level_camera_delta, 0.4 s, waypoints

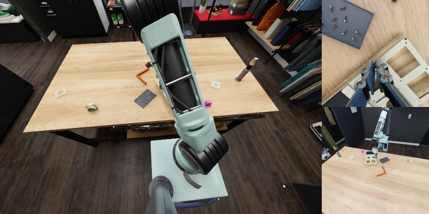R 2 598 522, 1 100 0, 1 0 100, 5. Base. Camera 1428, 0 86 50, 100 0 0

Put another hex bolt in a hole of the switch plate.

R500504503500551500495
